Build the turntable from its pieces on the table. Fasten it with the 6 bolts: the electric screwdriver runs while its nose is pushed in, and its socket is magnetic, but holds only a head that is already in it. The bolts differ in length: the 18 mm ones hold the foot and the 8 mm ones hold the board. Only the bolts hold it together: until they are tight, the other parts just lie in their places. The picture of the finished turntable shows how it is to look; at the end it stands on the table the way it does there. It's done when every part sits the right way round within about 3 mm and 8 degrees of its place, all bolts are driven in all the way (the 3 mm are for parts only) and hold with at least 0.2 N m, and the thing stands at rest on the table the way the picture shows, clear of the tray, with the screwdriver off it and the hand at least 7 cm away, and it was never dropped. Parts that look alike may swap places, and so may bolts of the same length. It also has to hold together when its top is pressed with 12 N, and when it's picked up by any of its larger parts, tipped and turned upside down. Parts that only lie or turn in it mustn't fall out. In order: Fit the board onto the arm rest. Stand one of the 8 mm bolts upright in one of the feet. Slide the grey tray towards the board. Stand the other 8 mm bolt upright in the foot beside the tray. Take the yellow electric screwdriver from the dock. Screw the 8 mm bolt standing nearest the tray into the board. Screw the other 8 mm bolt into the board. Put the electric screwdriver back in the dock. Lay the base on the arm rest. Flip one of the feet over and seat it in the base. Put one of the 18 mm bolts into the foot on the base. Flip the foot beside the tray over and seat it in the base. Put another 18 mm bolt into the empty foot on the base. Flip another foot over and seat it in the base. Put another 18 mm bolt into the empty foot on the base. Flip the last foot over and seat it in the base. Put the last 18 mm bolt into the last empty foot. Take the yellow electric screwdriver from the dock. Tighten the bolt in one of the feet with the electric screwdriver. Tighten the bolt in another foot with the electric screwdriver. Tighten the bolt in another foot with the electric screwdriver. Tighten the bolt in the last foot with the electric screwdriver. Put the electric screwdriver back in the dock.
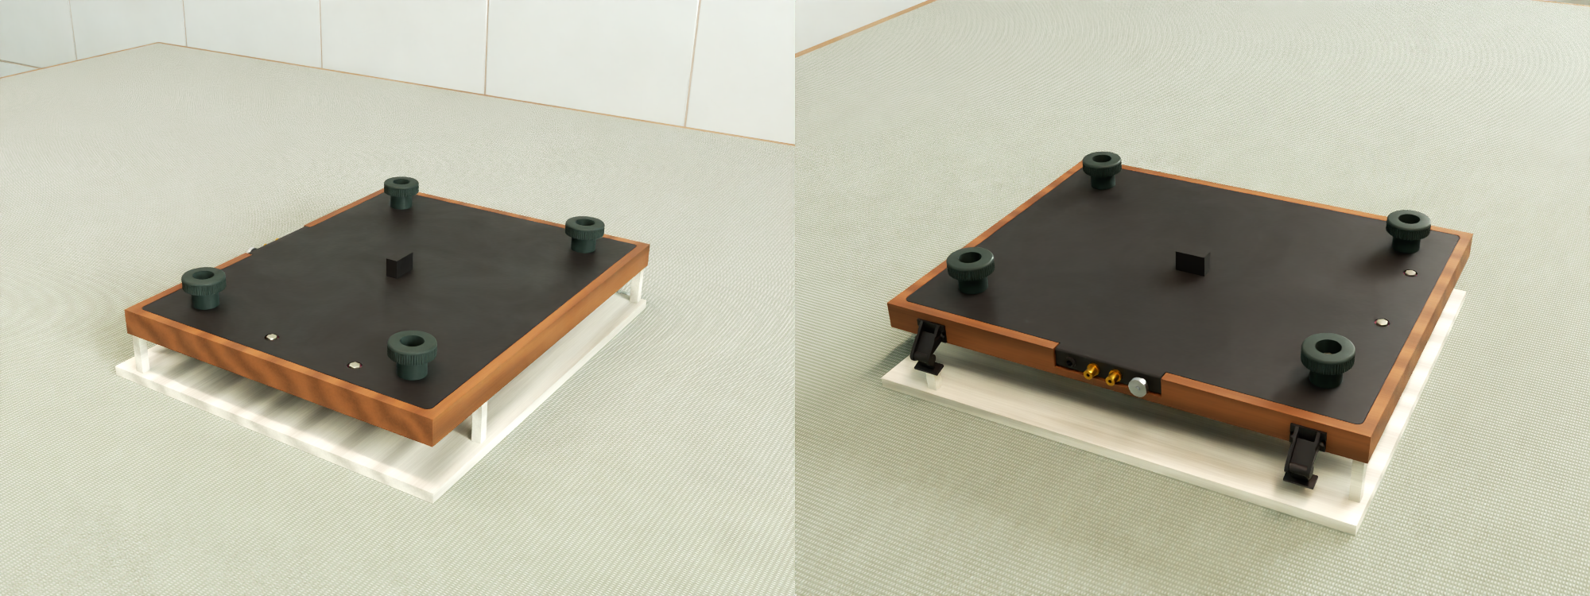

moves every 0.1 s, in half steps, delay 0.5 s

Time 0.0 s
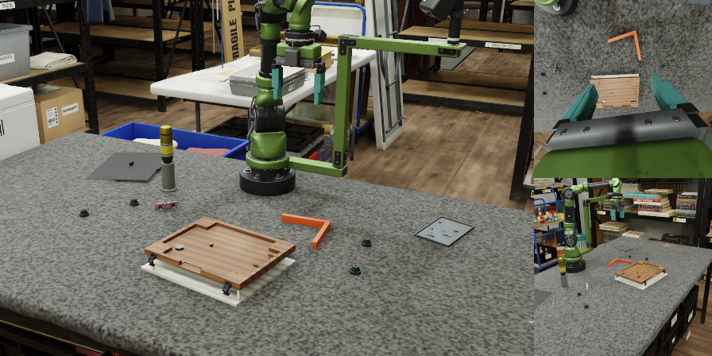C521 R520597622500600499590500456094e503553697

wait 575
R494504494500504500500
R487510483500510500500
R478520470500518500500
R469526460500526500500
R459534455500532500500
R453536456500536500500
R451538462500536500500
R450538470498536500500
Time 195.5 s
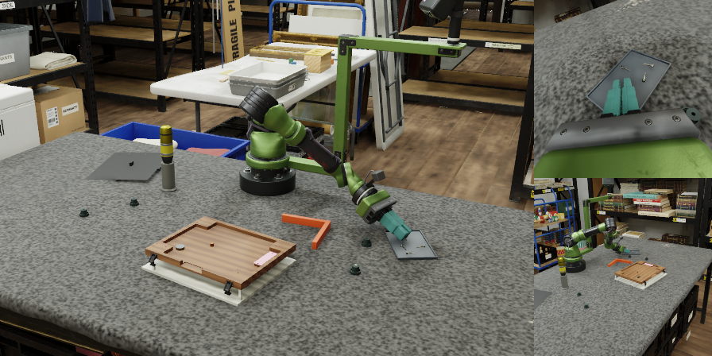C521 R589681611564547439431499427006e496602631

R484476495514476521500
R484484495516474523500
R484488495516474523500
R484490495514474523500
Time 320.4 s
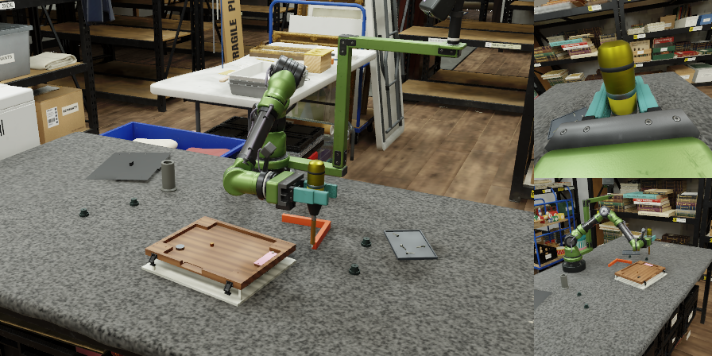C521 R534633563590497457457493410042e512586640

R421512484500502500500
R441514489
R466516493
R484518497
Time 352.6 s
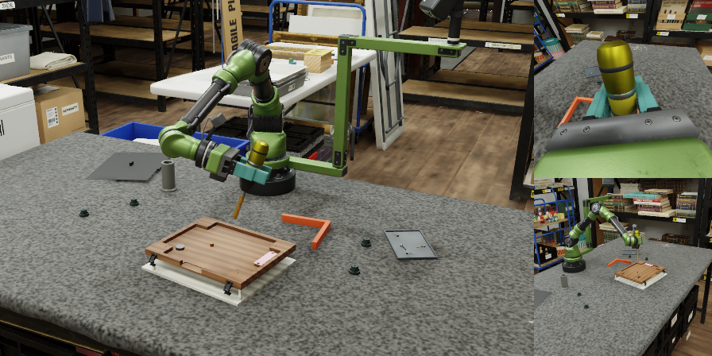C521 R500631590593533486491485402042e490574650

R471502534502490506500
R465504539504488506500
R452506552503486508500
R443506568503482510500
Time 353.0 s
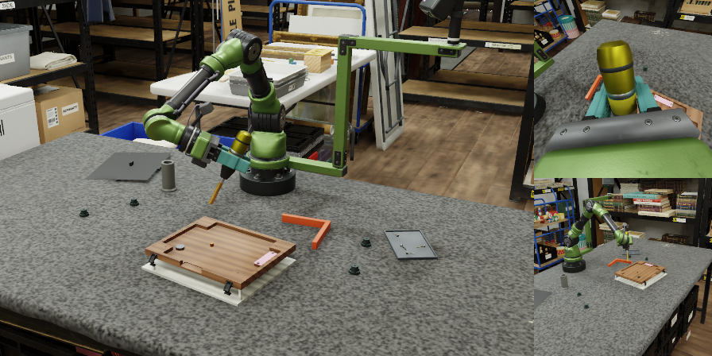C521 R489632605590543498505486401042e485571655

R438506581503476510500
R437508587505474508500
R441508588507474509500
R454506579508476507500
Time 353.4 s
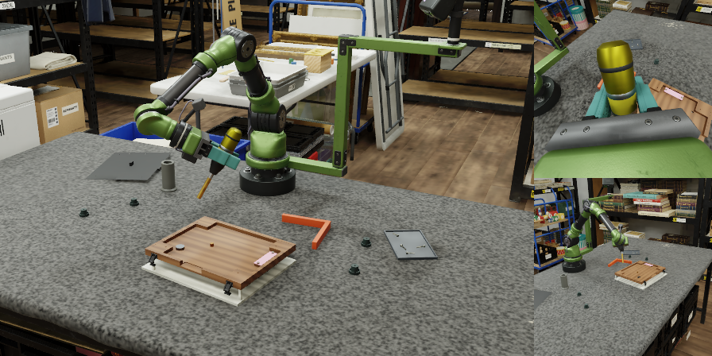C521 R481633615588548506514488402042e480570659

R467502564506480504500
R476500548504484502500
R481500539504486500500
R479500543506486500500
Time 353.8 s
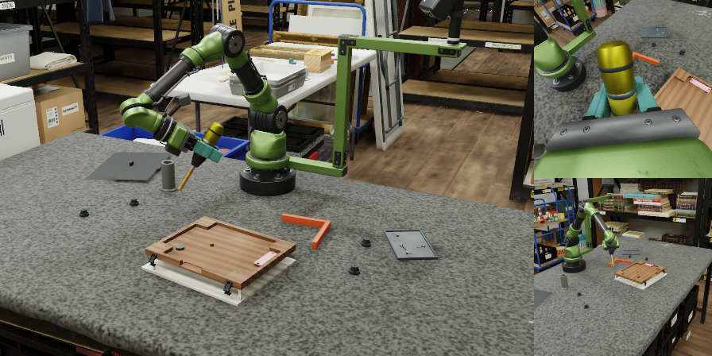C521 R468634633582553523531493405042e473569665

R474500556508482501500
R468496576508476499500
R463492589510472497500
R463488587512472495500e495496516
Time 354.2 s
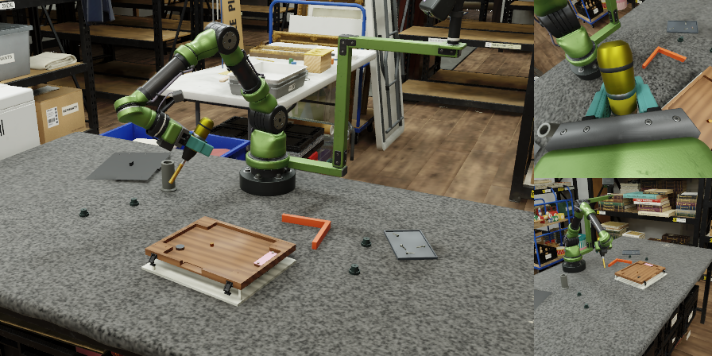C521 R462635644577554535543497410042e470568669

R470488576513474493500
R477490560510480495500
R483492545508486495500
R483492539508486495500
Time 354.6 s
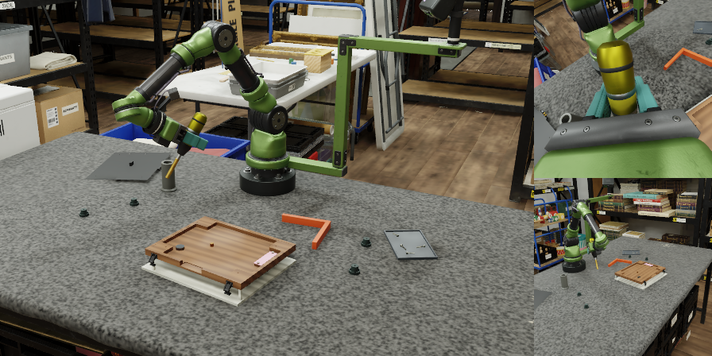C521 R457634657571551548555502416042e469567672

R481490545511484493500
R476488556513482489500e509504481
R471484568517478483500e512508469
R464480572520476479500e511514463
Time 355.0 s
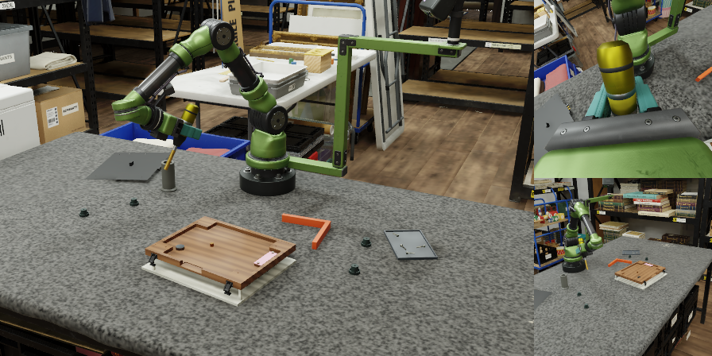C521 R451632673564543564569505428042e467566675

R461478567520478477500e505518460
R459478559520480477500e501524458
R458480553522480476500e497530456
R462490545522482478500
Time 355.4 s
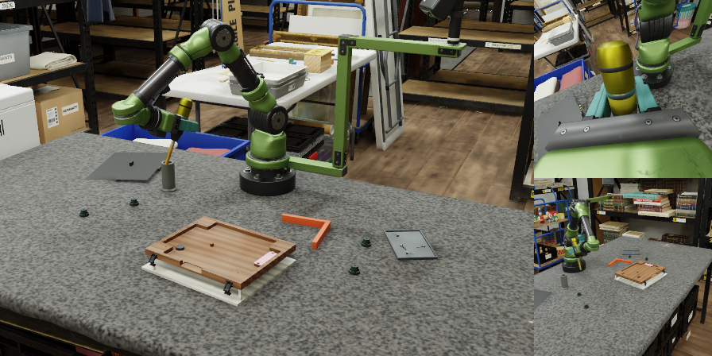C521 R447630683559533574577506436042e468567673

R469500536517484481500
R478510522511488489500
R489518509504494494500
R496518502
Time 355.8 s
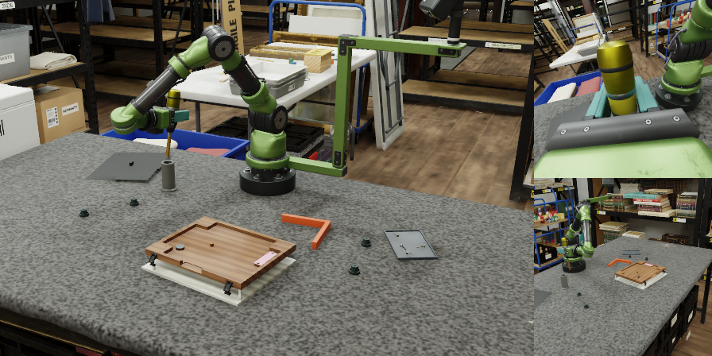C521 R437625698549509587587499451042e469572663

R500512500
R502508500
R502504500
hold
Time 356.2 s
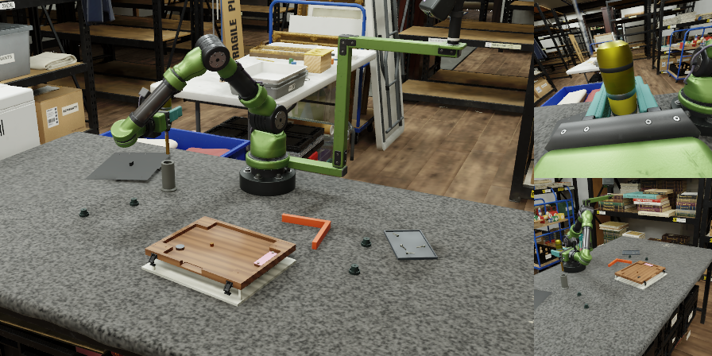C521 R433627703542496591591495458042e465577660

R500500500
hold
hold
hold
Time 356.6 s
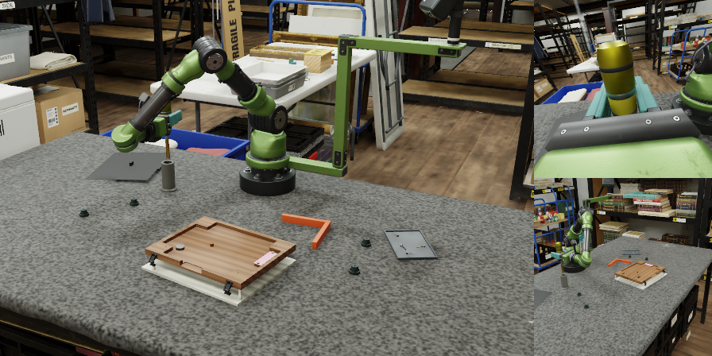C521 R433629703542496591591495458042e464577660

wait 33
R500506500
R500520500500500502500
R500536500500500504500
R500546498
R500554498
R500558498
R500554500
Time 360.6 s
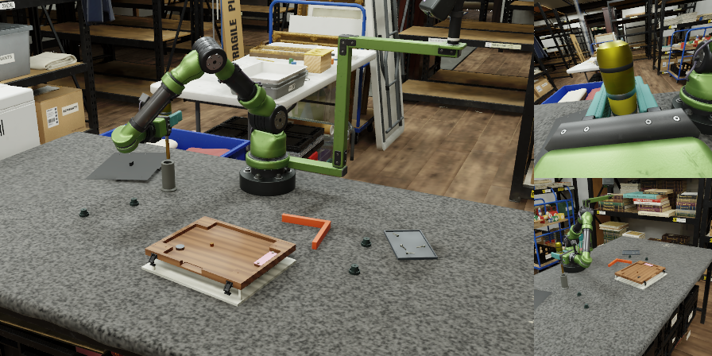C521 R433630703542496591591495458042e463578660

R500546500
R500534500
R500522500
R500512502
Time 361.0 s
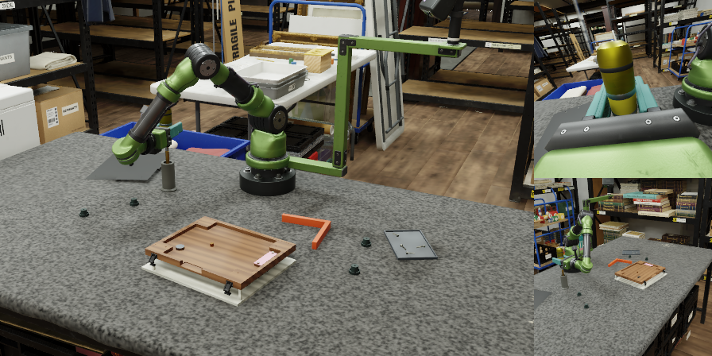C521 R433641703542497591591496458042e457584659

R500508502
R500506502
R498504500
R498502502
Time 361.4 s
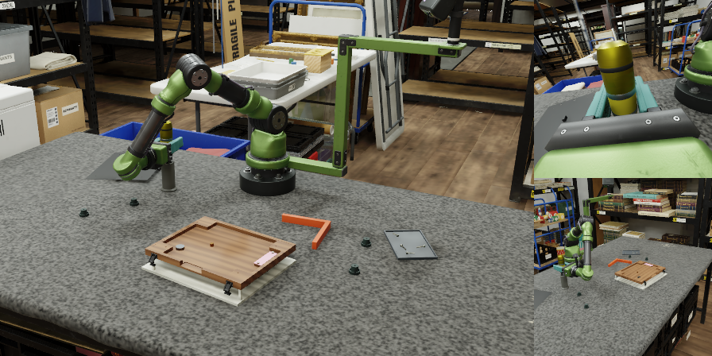C521 R433650703542497591591496458042e453589659

hold
hold
hold
hold
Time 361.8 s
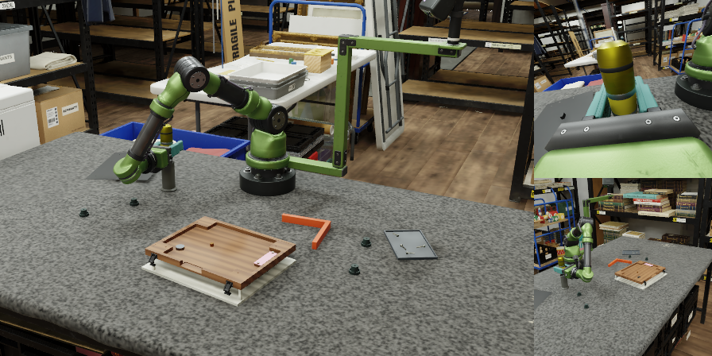C521 R433652703542497591591496458042e452590659

hold
hold
R500500502502500500518
hold
hold
R500500502
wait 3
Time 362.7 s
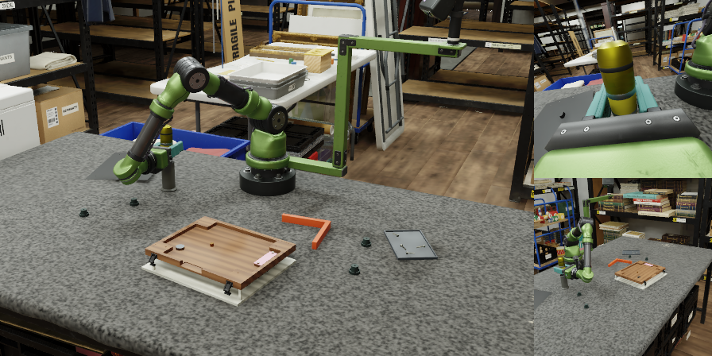C521 R433652703542497591591496458042e452590658

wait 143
R496500494
R492500479
R483500463
R476502448
R464502445500498500500
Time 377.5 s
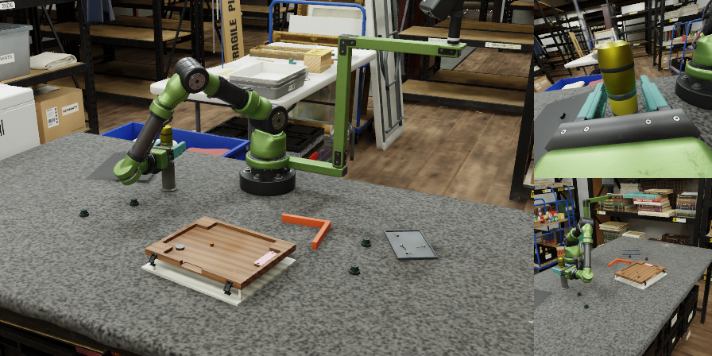C521 R433652703542497591591496458060e452590658

R448502452500496500500
R428500474500494500500
R411500507500492500500
R405500535500490500500e458536525
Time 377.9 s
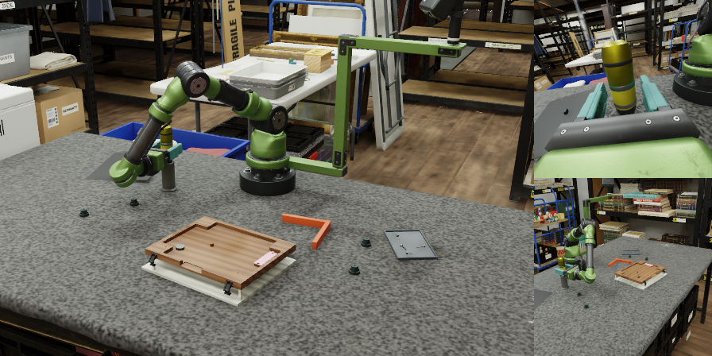C521 R430652697542497591591496458060e453592656

R412500549496488502500
R426500551494488502500
R446500546492490503500
R465500539492492503500
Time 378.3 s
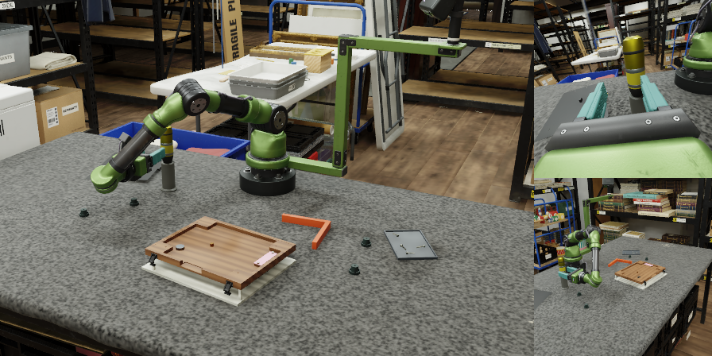C521 R414652690538497592592497462060e451605649

R477498536490492503500
R481498539486492503500
R477498544477492506500
R474500546471492508500
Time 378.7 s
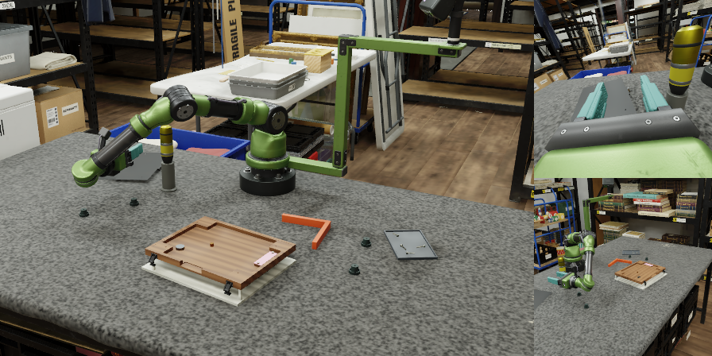C521 R399652700531501595595496469060e443607657

R477500540469492508500
R481500533471494508500
R488500525475496506500
R490500521476496504500
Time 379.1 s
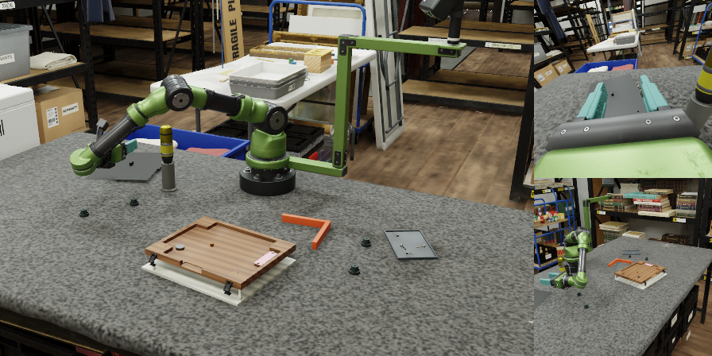C521 R394652708526512596597496474060e441600665

R488498525472496504500
R486498529467498506500e508460557
R484500531465498507500
R483500533463498507500
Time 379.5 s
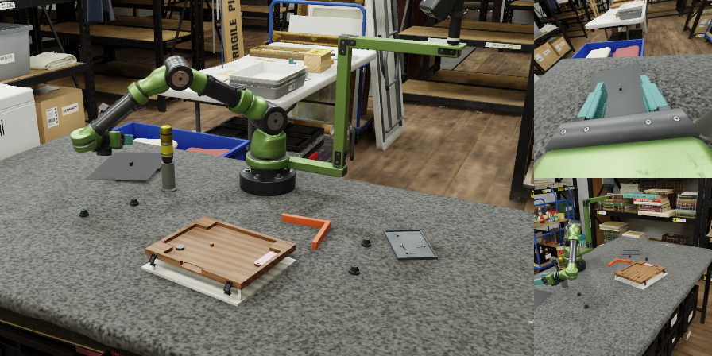C521 R390652716521533592598497479060e442590674

R485500533463498505500
R488498531468498504500
R488500523474498504500e510484527
R491502519478498504500
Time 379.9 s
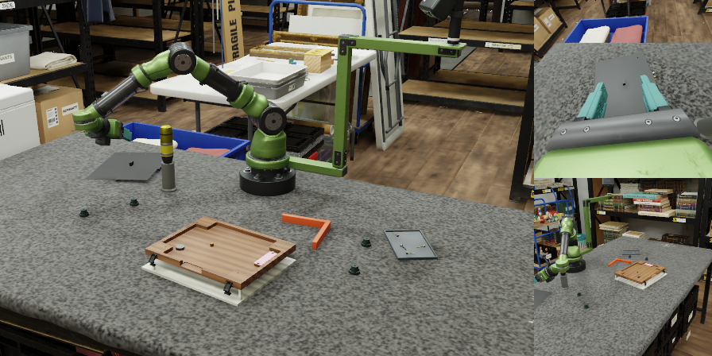C521 R387652722517554582598496482060e443582685

R492502521476500504500e511488519
R494506526469502506500
R496510526465500505500e510488529
R502514526463500505470
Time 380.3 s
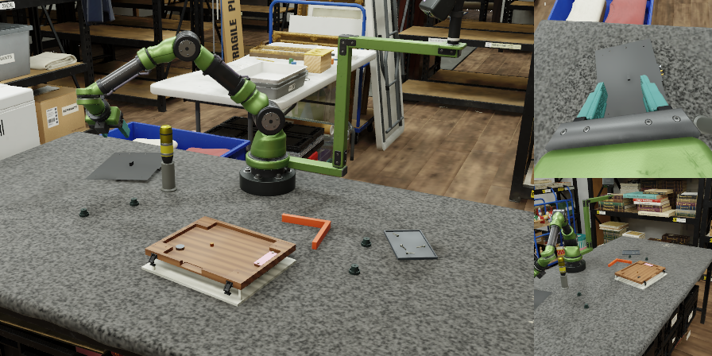C521 R384652728514573567599496485060e446577695

R508520525463500505500
R516526523463502505500
R521528520463502505500
R523532518462502505500
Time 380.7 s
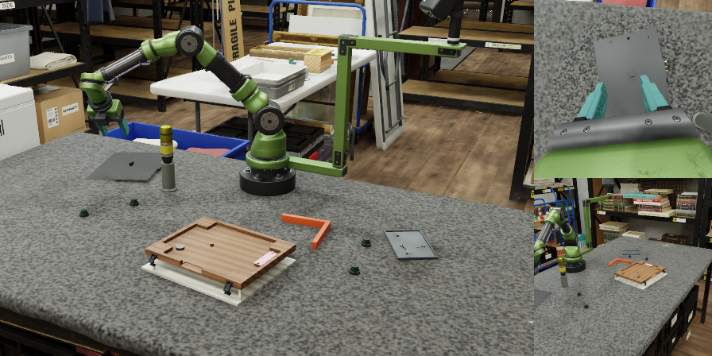C521 R383653733511584553599496485060e447575699

R525536516462502505500
R525540514468502504500
R517542509478500504500
R510538505488500503500e482516495
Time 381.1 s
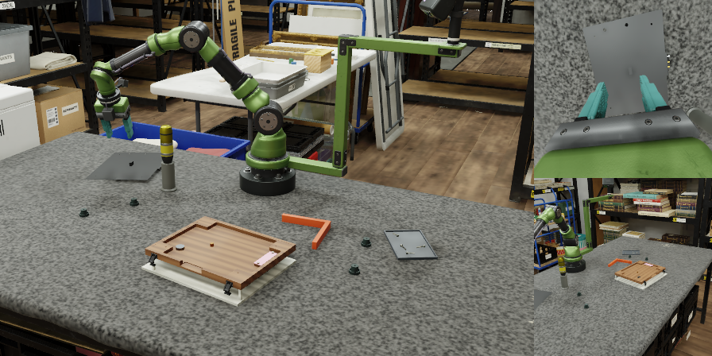C521 R386658738508596525599496486043e450572705

R504532502
R502522500498500500500e487512489
R500514500
R500506498e493508489
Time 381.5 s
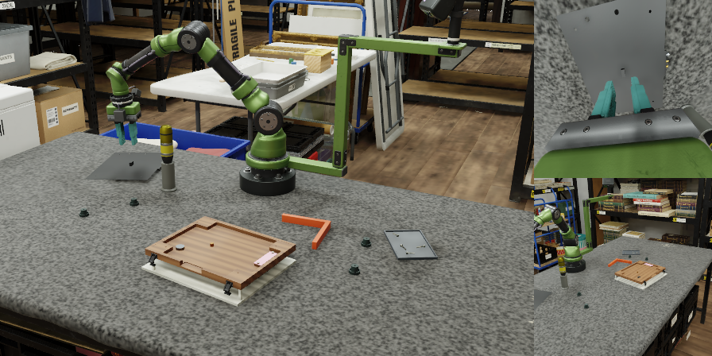C521 R391667741505600502599496486030e448574706

R500504500
R500504500
hold
hold
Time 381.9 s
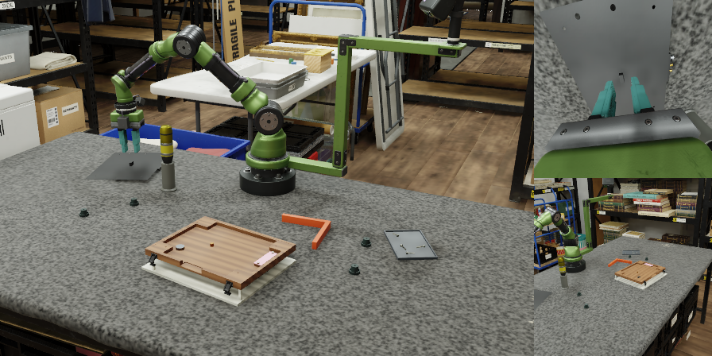C521 R391672742504600500599496486030e446577705

hold
hold
hold
hold
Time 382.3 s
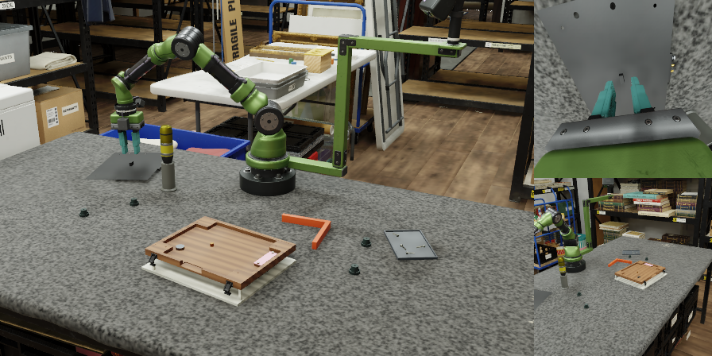C521 R391673742504600500599496486030e445577704

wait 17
R500502500500500500488
R498514498e489512487
R498526498e481522481
R498534498e479526482
R498534498498502500500e479526484
R500528498
R500518500500500500500e489516489
R500510502
R500508500e493510489
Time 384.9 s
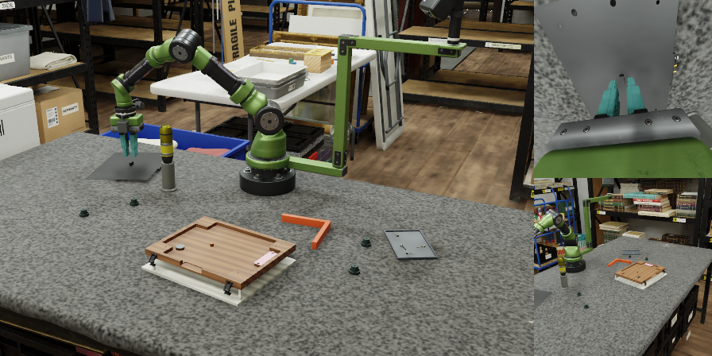C521 R391676741504600500599496486018e442581701

hold
R500504498
R500502500
R500500500500500500482
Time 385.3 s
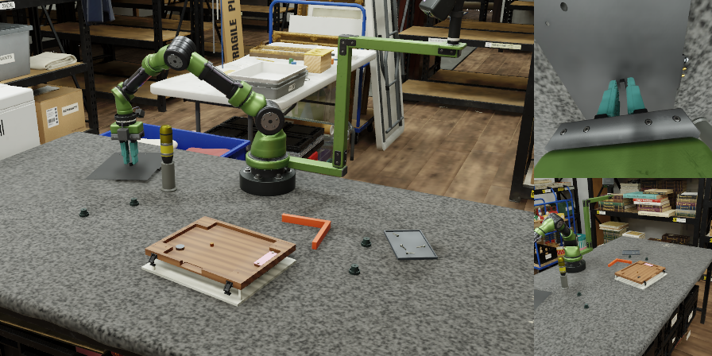C521 R391681741505600499599495486018e439585699

hold
R500500500
hold
hold
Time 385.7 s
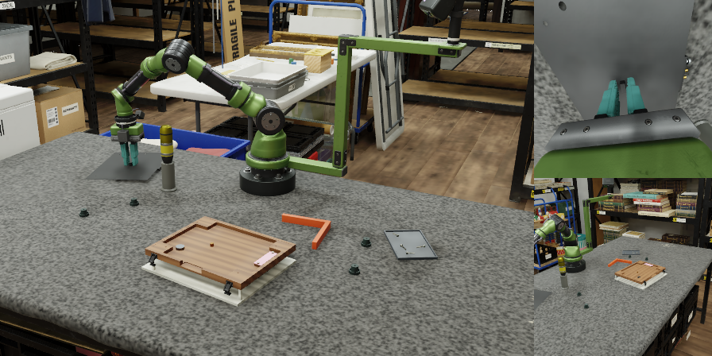C521 R391682741505600499599495486018e439586698

hold
hold
hold
hold
hold
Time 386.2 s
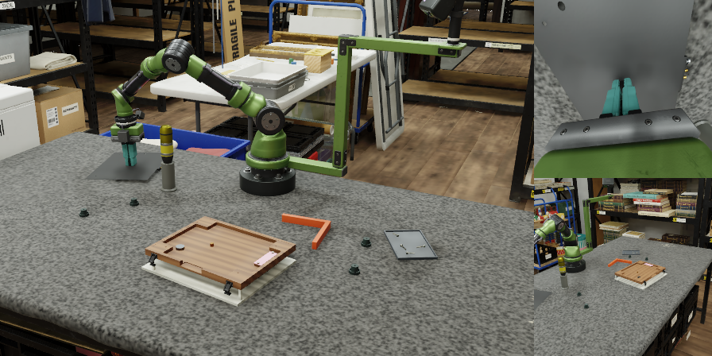C521 R391682741505600499599495486007e439586698

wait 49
R500498500
R500484500
R500464502
R498444502
R500428500
R500420496
R503416490e529468490
R504412476
R507404466
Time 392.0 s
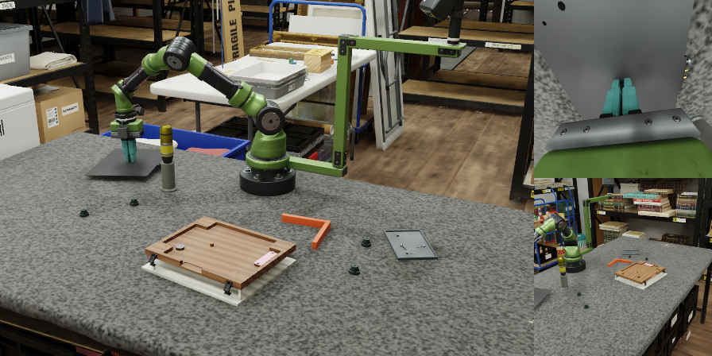C521 R391678741505600499599495486007e440584698

R505400458
R506400452
R508410442
R511422431500502500500
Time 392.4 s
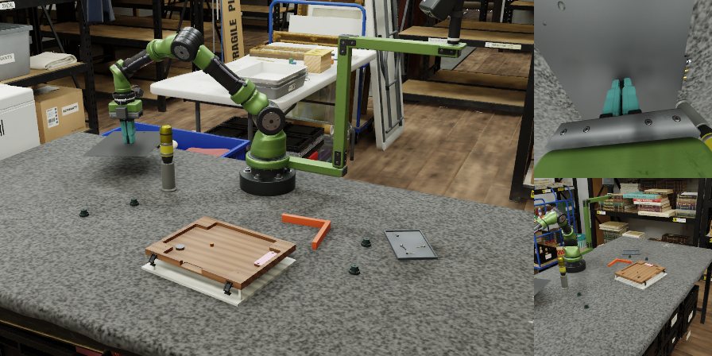C521 R391661740504600499599495485007e446577696

R514436417500504500500e542478471
R515450409498506500500
R515466407498506500500
R515480409500506500500
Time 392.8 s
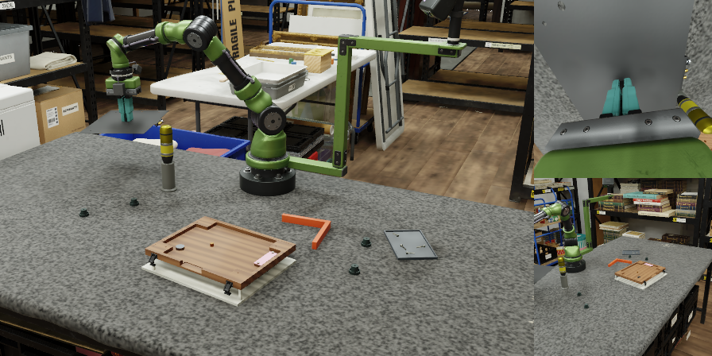C521 R393638729504600499599496485007e458567693

R512490423500506500500
R509494438
R507498454500504498500
R507498458500504498500
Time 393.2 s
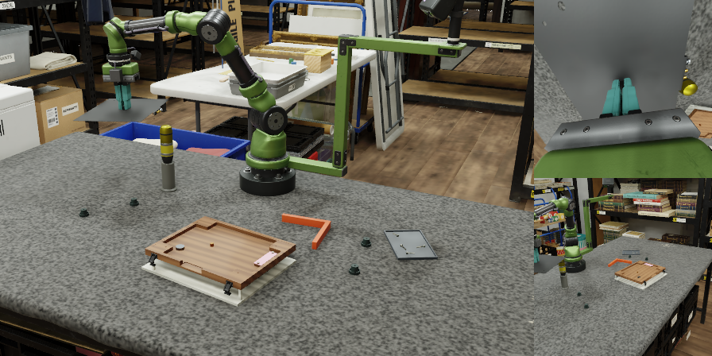C521 R396627710504600499598496481007e467563687

R510498449500506500500
R515500429498508502500
R521500411500512502500
R524498400500516500500e524500470
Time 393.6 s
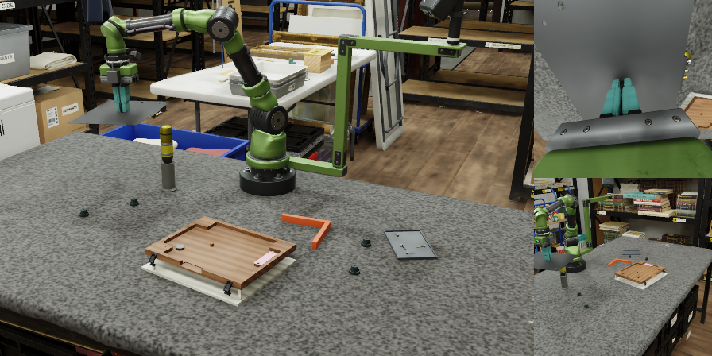C521 R398625696504600499597496478007e472561684

R526498398500520500500
R526498400500524500500
R529498408500528500500
R530498418498528500500
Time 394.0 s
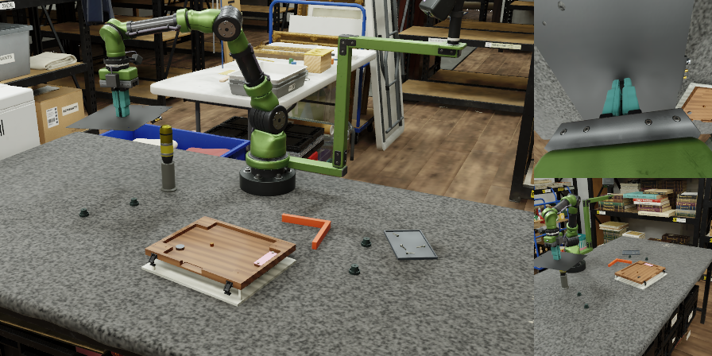C521 R401626681503600499596496471007e476560681

R527498438498524500500
R521498456500520500500
R517500467500516500500
R514500469500516500500
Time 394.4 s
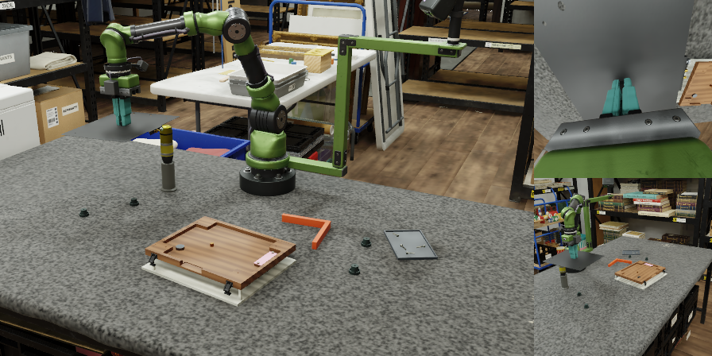C521 R406625662503600498590497457007e480561675

R521500457500522500500
R532498442500530500500e526506476
R545498431502534500500
R556496426502534500500
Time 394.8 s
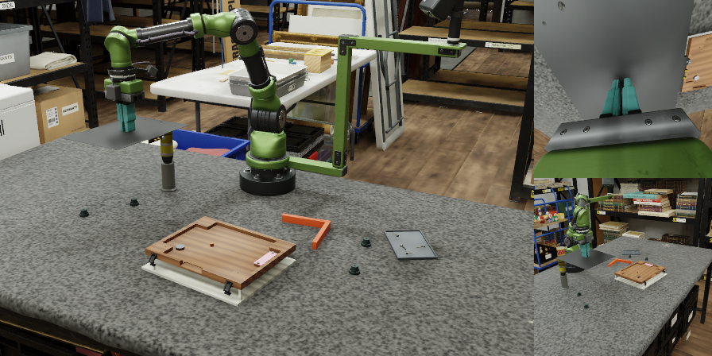C521 R412625649502600497581497441007e485561671

R562496422500536500500
R566496423500536500500
R570498425500534500500
R572500425500534500500
